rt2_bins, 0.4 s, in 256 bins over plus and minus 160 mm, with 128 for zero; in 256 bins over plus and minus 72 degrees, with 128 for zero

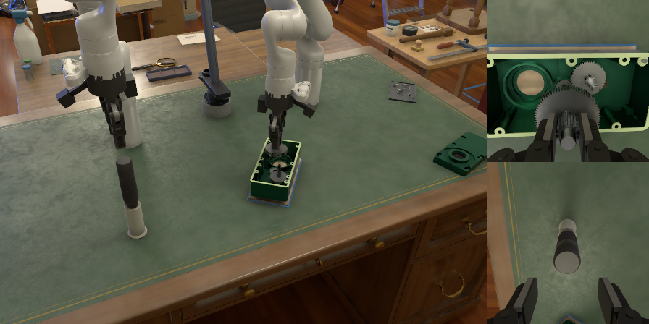R 475 -401 301, 0 0 -100, -100 0 0, 54. L 416 17 133, 6 -4 -100, 78 -63 7, 19. Camera 1319 -482 829, -73 32 -60, 40 91 0

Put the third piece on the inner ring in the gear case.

0 128 128 128 128 128 128 93 126 130 100 123 122 128 255
